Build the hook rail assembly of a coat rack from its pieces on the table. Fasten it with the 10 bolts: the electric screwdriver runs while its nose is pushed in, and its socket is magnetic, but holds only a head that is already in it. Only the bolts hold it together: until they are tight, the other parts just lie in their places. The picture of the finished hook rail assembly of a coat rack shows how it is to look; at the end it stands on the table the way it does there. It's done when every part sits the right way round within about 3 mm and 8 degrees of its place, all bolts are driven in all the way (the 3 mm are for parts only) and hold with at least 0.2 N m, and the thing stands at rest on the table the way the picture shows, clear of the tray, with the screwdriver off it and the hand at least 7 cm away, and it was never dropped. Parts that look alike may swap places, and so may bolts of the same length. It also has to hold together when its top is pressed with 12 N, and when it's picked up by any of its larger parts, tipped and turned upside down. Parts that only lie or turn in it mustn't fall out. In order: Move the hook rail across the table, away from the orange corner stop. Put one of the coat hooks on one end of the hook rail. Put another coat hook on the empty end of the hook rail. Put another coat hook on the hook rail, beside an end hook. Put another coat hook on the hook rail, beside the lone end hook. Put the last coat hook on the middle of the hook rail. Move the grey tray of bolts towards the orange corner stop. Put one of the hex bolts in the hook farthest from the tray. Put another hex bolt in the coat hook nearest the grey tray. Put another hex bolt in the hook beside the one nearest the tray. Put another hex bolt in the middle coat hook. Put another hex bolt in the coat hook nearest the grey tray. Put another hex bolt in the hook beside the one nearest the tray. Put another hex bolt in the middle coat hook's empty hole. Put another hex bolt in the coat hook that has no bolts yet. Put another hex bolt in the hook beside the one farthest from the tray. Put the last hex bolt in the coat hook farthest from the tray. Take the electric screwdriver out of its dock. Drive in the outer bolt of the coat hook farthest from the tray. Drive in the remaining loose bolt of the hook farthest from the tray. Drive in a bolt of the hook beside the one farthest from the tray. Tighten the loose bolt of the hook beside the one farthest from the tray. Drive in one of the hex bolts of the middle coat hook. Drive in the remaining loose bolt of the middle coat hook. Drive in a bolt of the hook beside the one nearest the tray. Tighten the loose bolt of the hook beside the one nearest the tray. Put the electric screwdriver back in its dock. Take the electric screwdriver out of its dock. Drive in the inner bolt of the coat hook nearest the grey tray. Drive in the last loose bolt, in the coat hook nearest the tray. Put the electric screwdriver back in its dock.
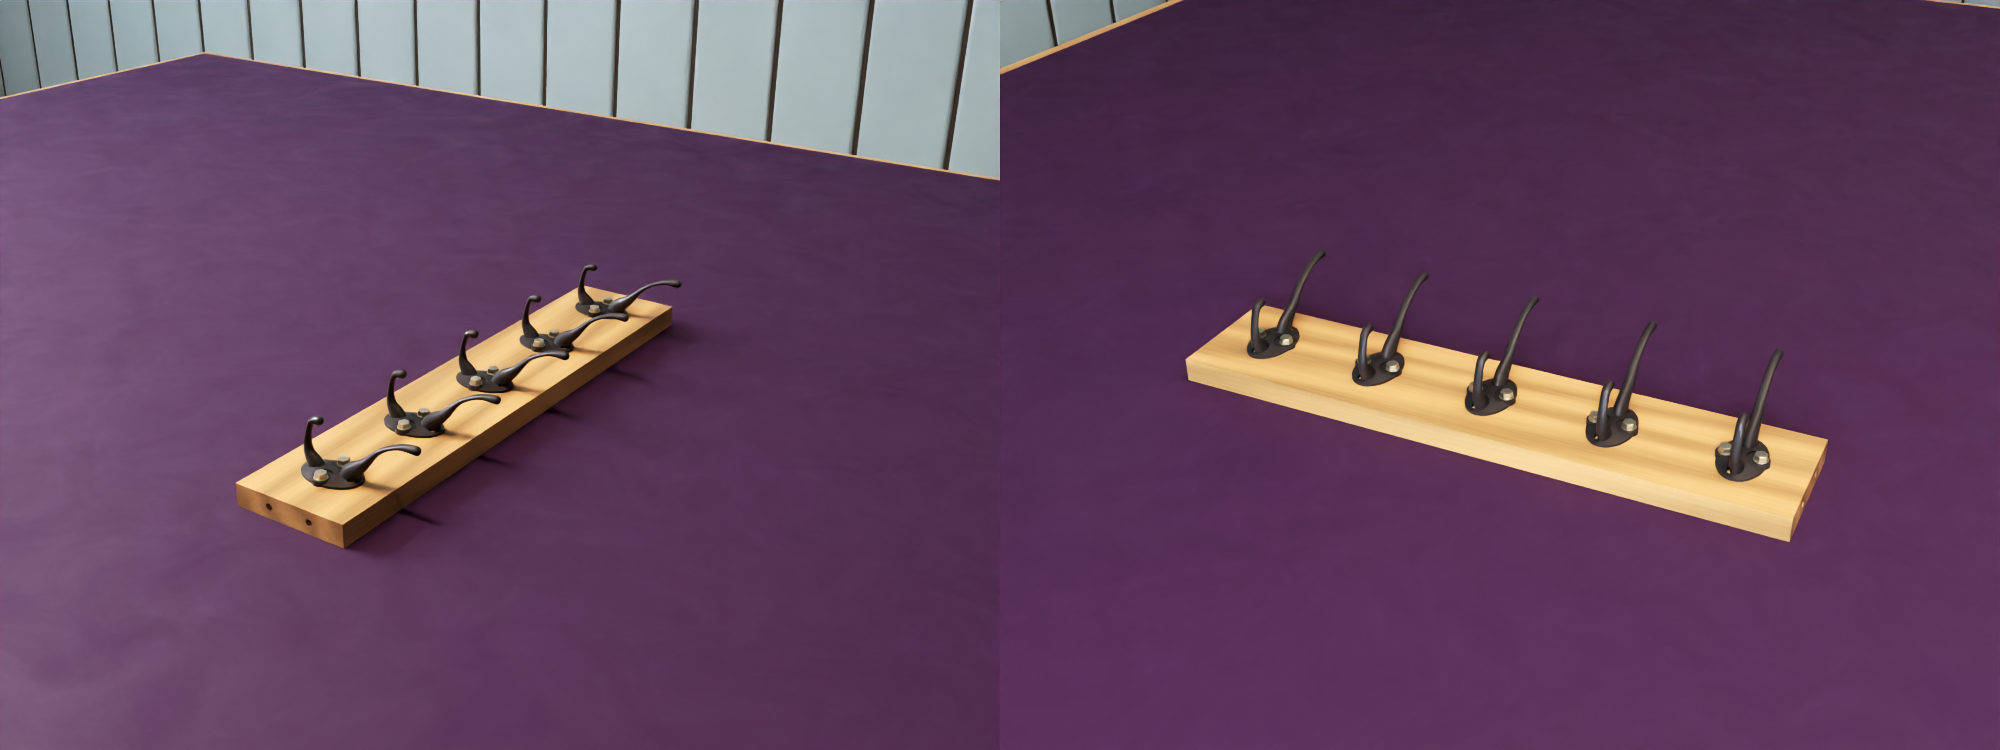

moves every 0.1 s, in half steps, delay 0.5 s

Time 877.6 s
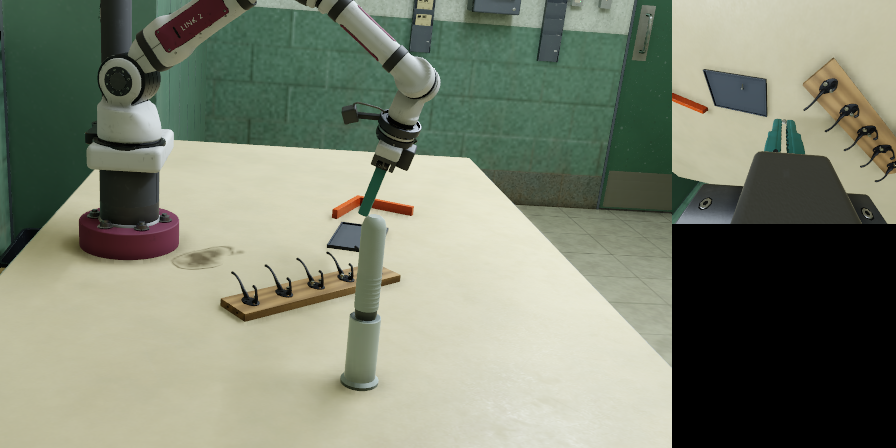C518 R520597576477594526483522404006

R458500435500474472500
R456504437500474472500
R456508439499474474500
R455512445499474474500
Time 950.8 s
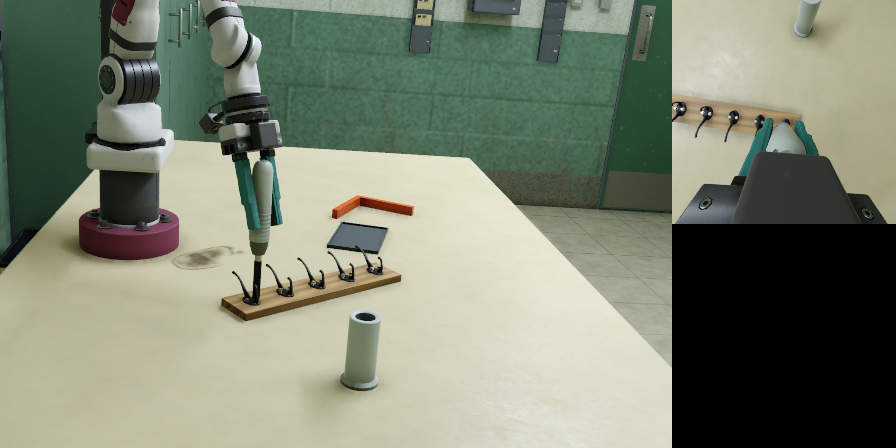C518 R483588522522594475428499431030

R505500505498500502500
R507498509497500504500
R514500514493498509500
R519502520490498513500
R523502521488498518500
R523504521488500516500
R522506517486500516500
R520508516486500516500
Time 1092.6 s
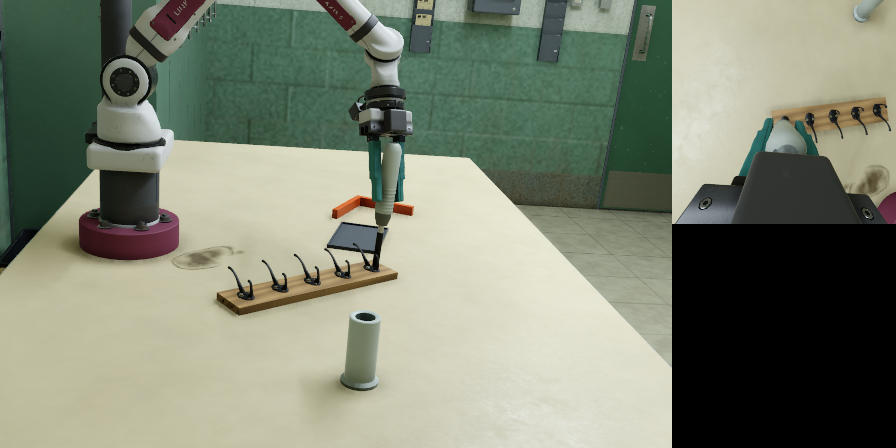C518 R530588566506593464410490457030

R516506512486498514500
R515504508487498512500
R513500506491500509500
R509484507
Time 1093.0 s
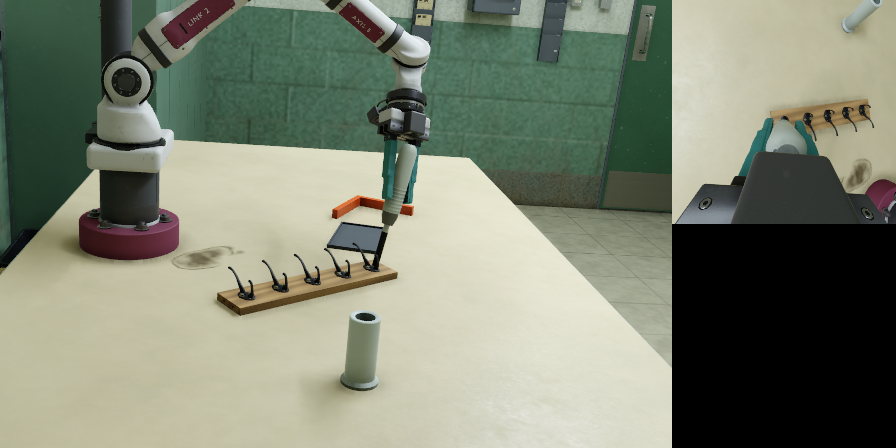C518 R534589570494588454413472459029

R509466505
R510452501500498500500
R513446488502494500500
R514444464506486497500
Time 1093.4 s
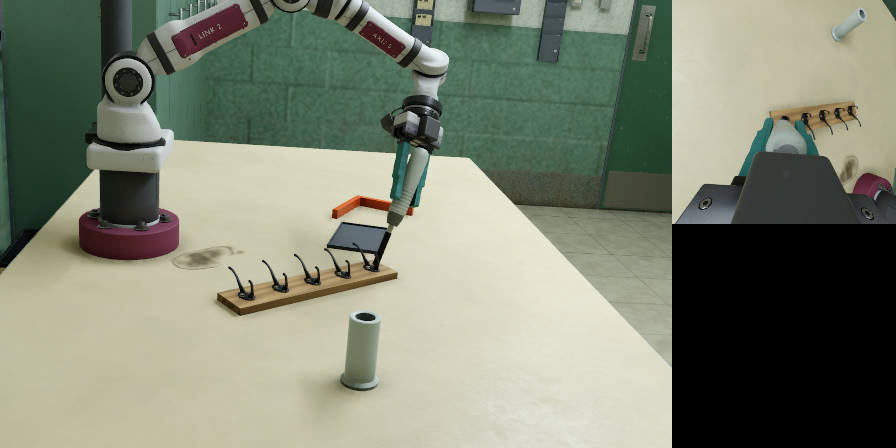C518 R537590572485583446416460462030

R515444440508480497500
R510446422510474497500
R505450411511470495500
R502456405511470495500
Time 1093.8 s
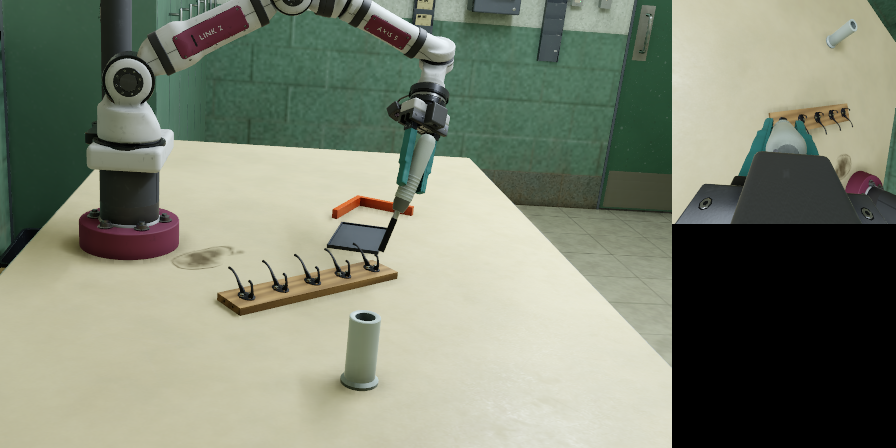C518 R540583573484582445417458462030

R500460403512472497500
R495466400512472497500
R493474400511472495500
R492476400509474495500
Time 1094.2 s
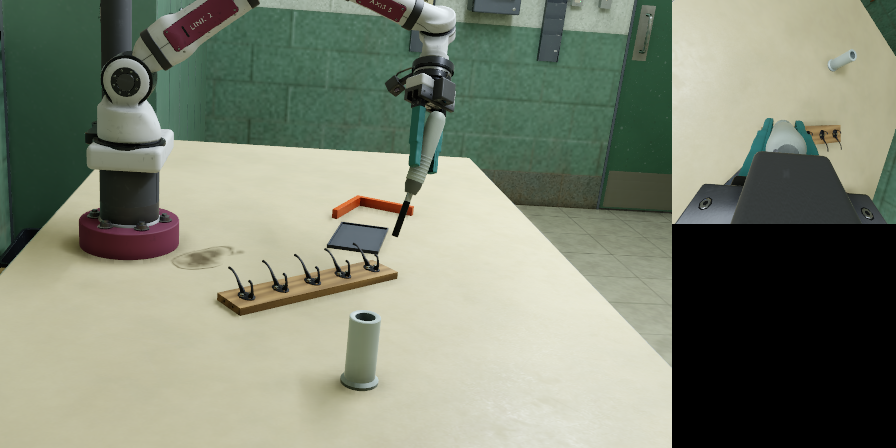C518 R542573562493585448422462449029

R488476401509474495500
R484480401509474495500
R480480402510474497500
R476484402510476497500
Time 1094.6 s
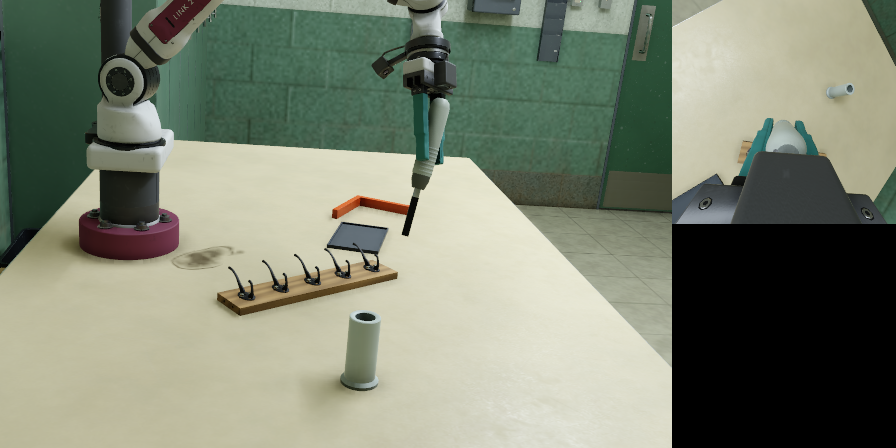C518 R542565542506590456434471430029

R472488403509476495500
R508504529496506500500
R521506570
hold
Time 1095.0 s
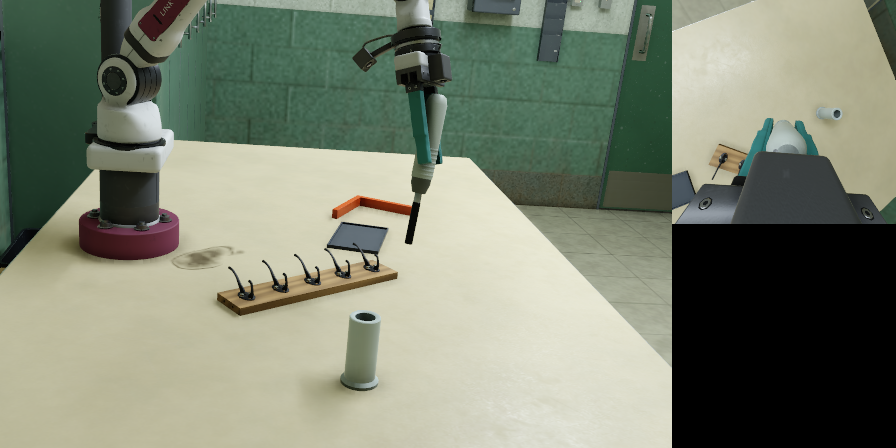C518 R538560519518593468451480415030

hold
hold
R498498500
hold
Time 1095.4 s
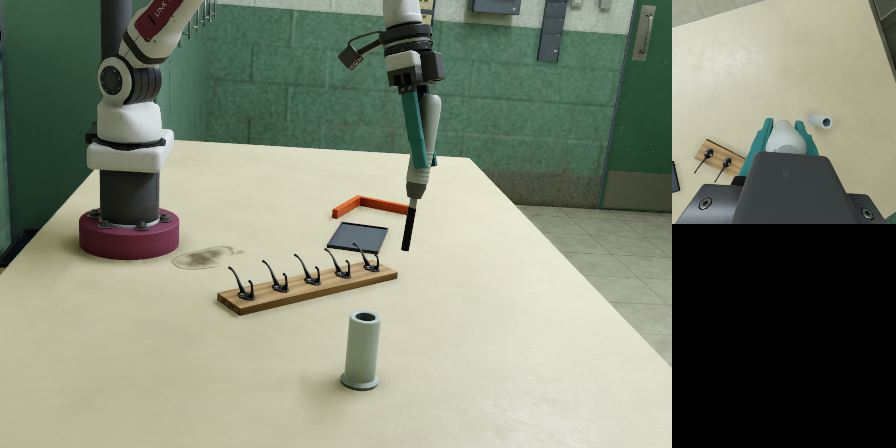C518 R537559514521593470455482413029

hold
hold
hold
R499496492500498500500
R489492459504490500500
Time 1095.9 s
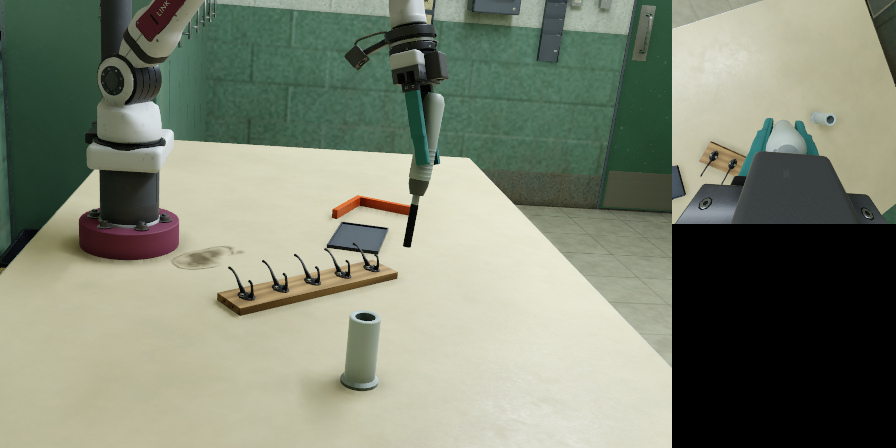C518 R537559515520593470454482413030

R474490425510480497500
R466490406511474495500
R461492402509474495500
R460496404510474497500
R458500407510474497500
R459508416507476495500
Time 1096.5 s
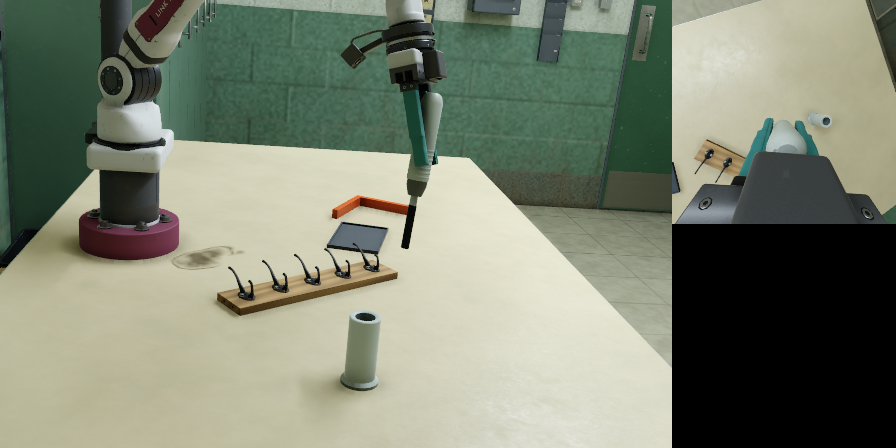C518 R536558509522594473458484410029

R463516430505480495500
R471524449504486498500
R484528468
R494526485500498500500
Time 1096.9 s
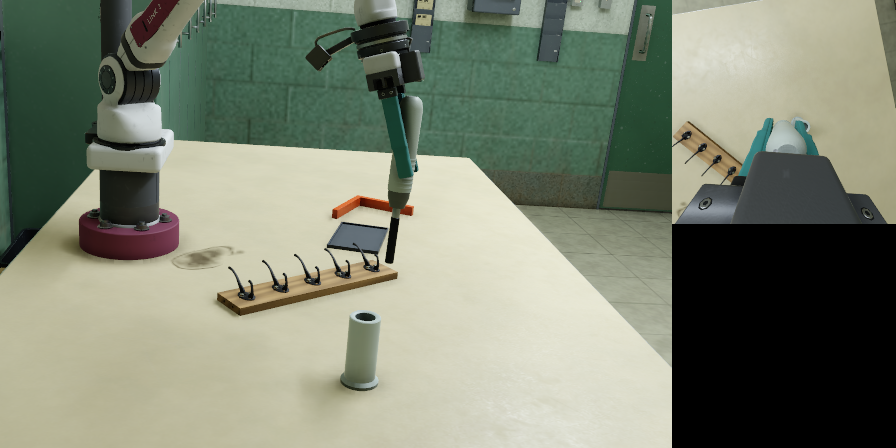C518 R527557489528595487476494403030

R499520494
R500512500
hold
hold
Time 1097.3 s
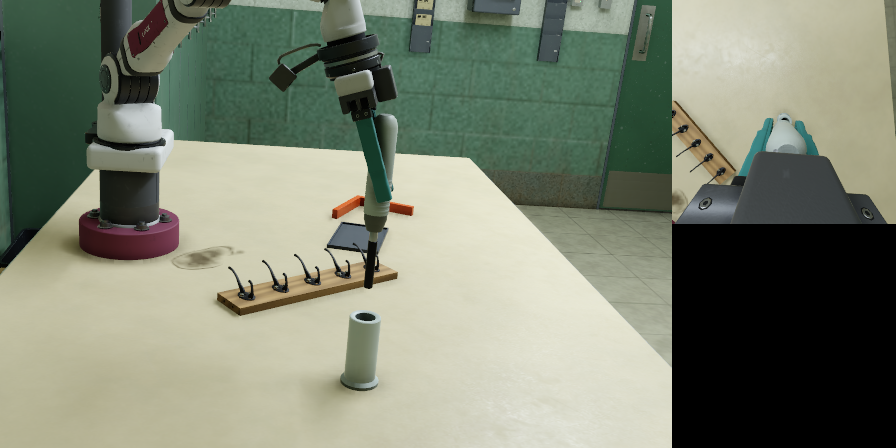C518 R520561476532595496489499401030

hold
hold
hold
hold
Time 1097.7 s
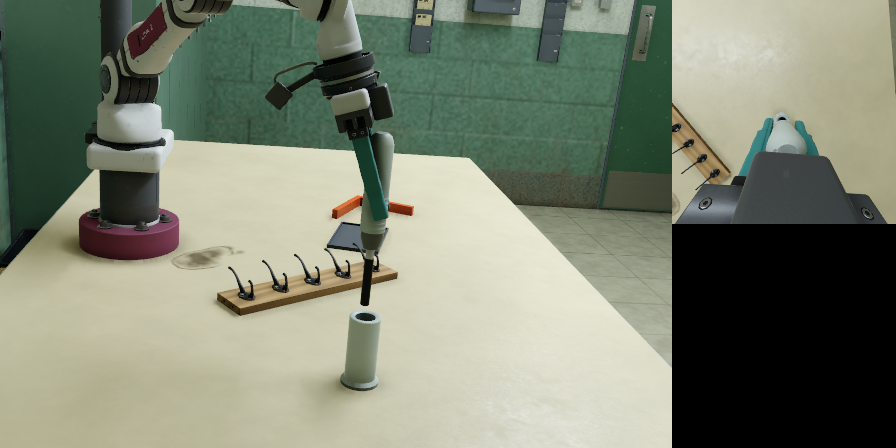C518 R519565475532595496489499401030

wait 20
R500500500
R502502500
R502506500
R502506500
R502506498
R502510500
R502516500500500498500
R502518500
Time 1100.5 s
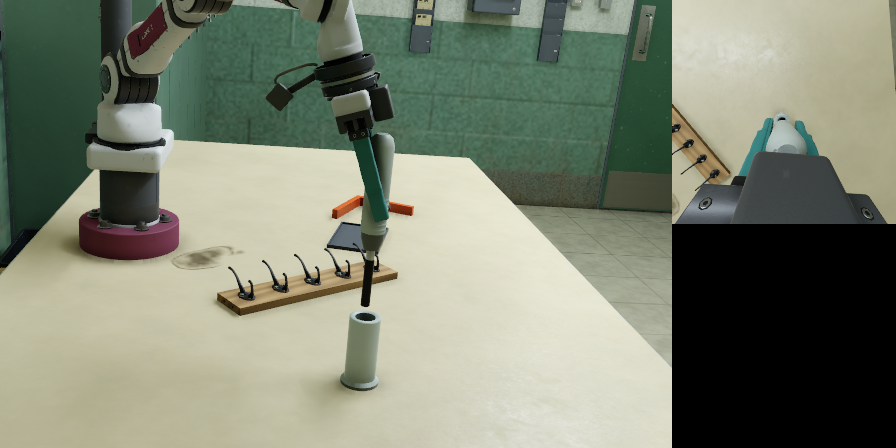C518 R520566475532595496489499401030

R500518500
R498520500
R500522500
R500526500
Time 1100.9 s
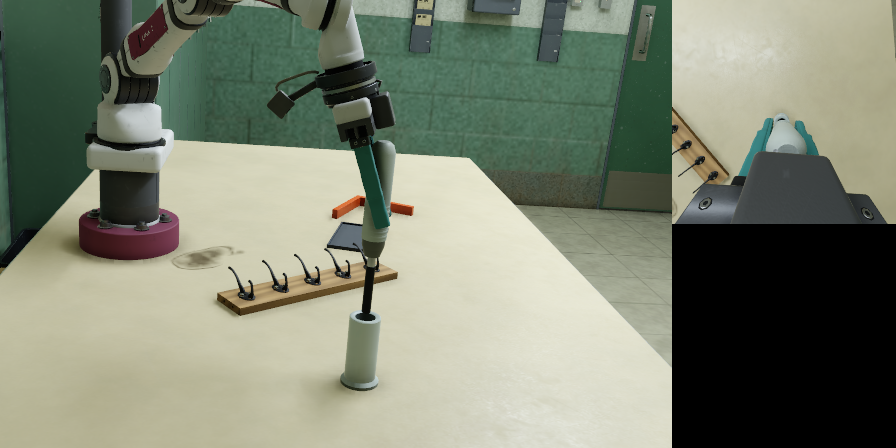C518 R520568475532595496489499401030

R498528500
R498532500
R498534500
R498534500
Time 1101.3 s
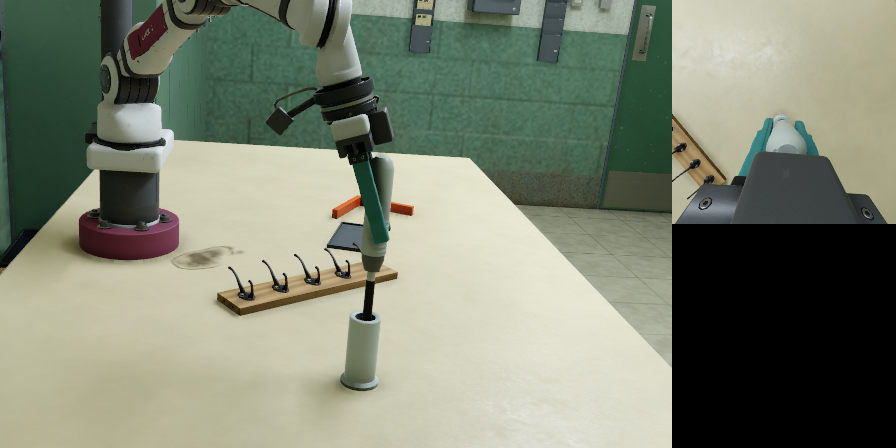C518 R520572475533594496489499401030

R500530500
R500526500
R502522500
R500518500
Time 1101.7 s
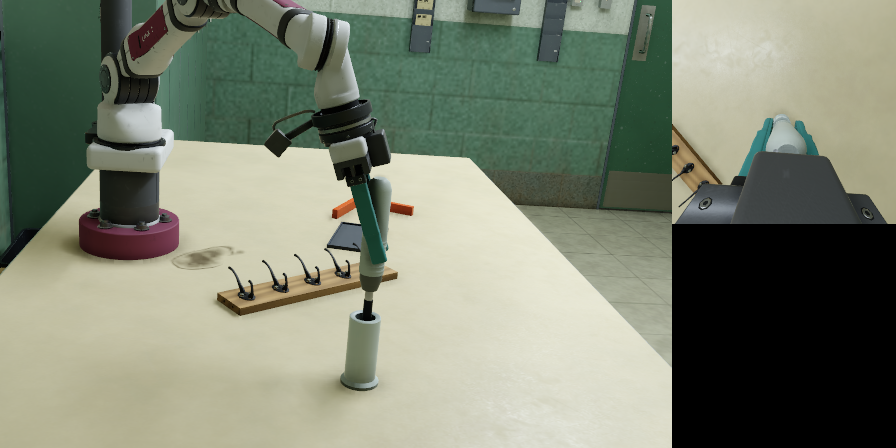C518 R520580475533594496489499401030

R500514500
R500510502
R500506502
R500504500500500500500
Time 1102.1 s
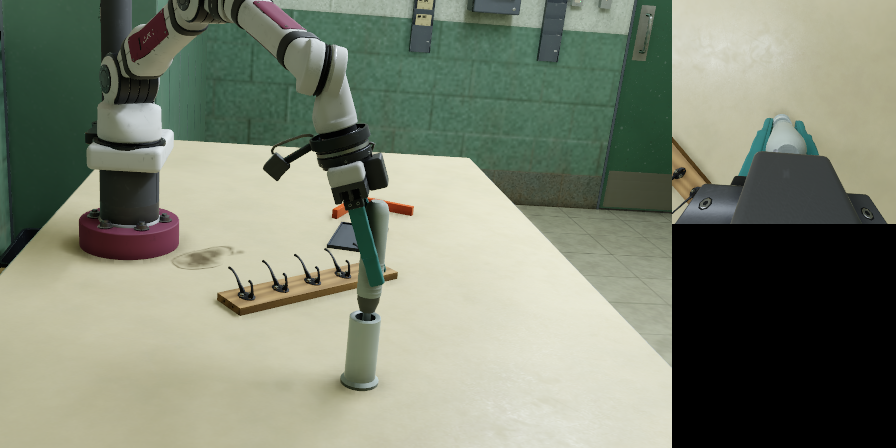C518 R520586475533594496489499401030

R500504500
R502502500
R502500500
hold
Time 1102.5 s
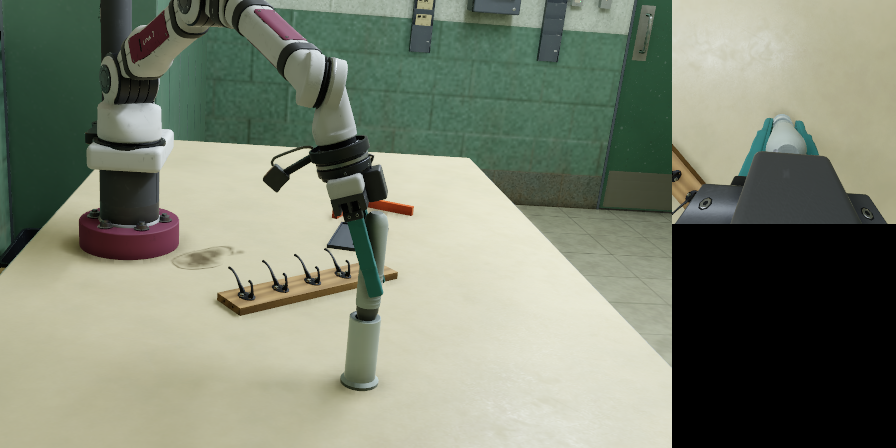C518 R520589475532595496489499401030

hold
hold
hold
hold
hold
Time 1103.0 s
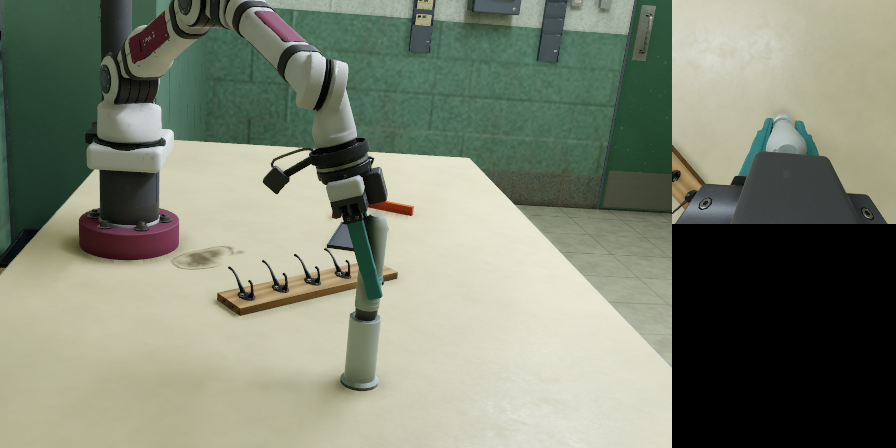C518 R520590475532595496489499401030

R502502500500500498526
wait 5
R500498500
R496486500
R490470503
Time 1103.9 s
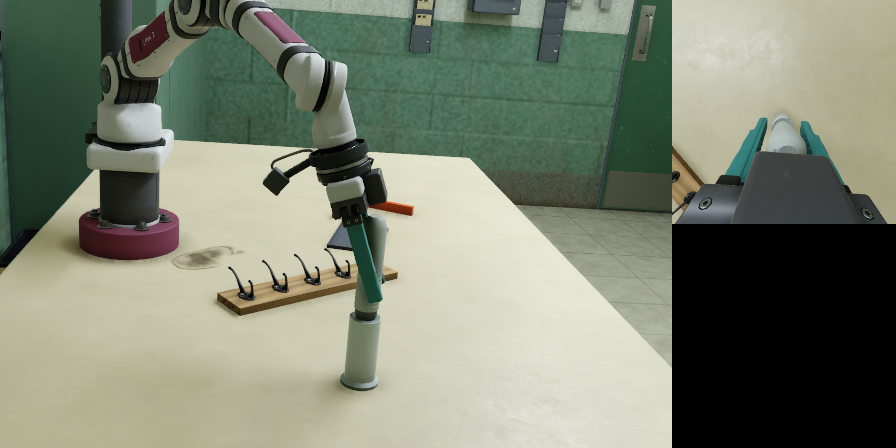C518 R520590475532595496489499401053

R482452504
R478438503
R480440502
R482450504
R486462502
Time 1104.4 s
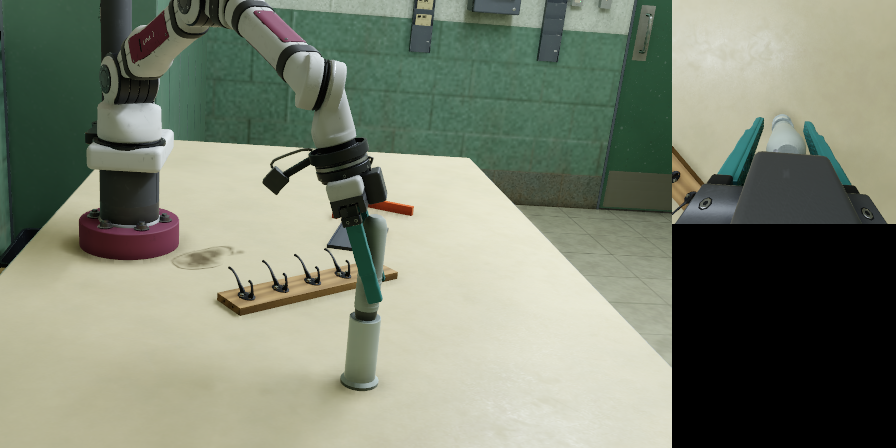C518 R520590475533594496489499401056

R490470499
R494484501
hold
hold
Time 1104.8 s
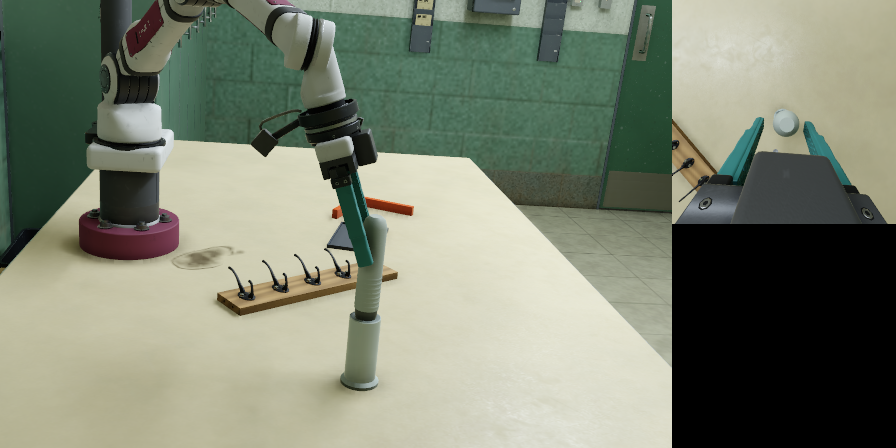C518 R516577475533594495489499401056

hold
hold
hold
hold
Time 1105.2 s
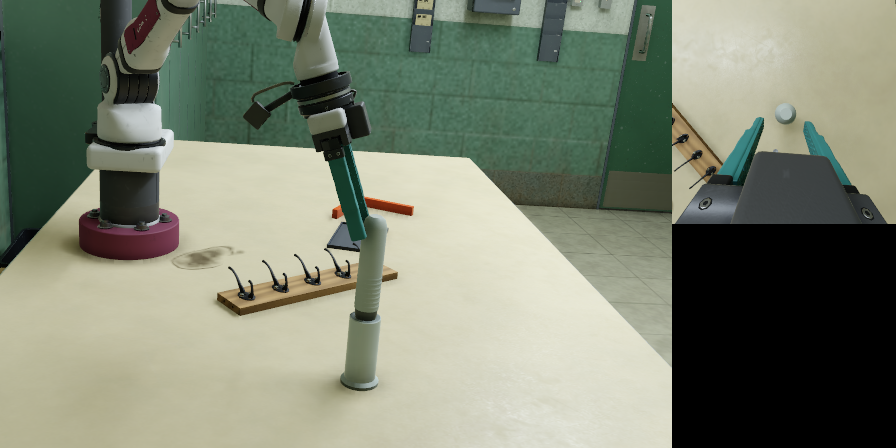C518 R514571476533594495489499401056

hold
hold
hold
hold
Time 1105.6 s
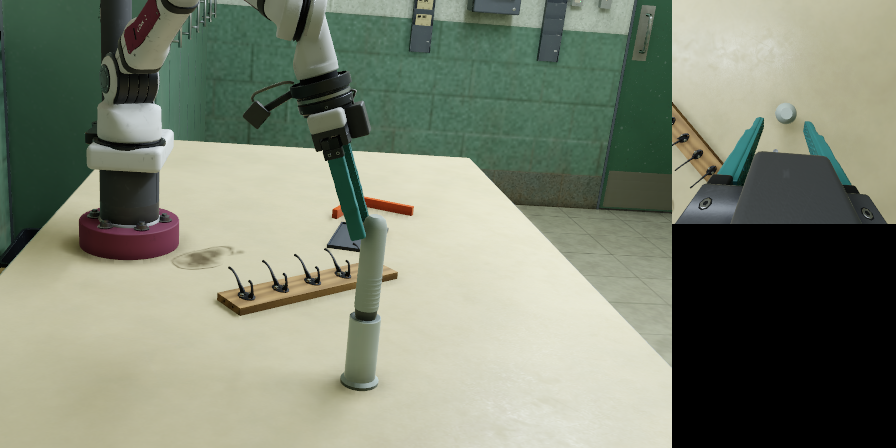C518 R514571476533594496489499401056

hold
hold
hold
hold
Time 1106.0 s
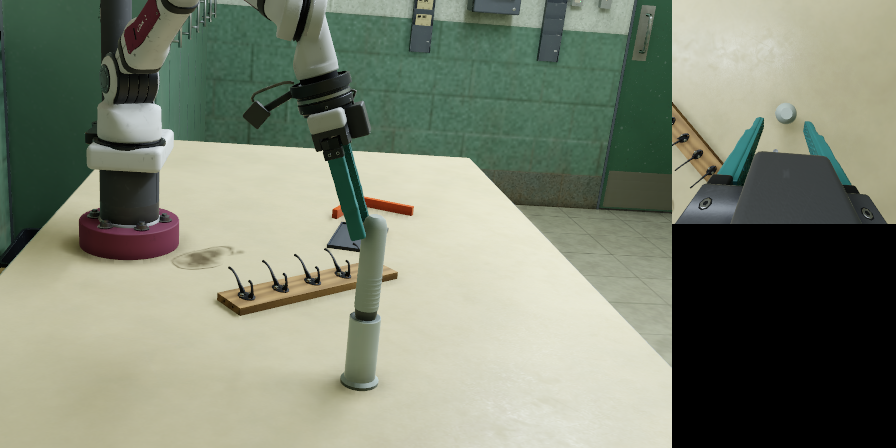C518 R514571476533594496489499401056

done
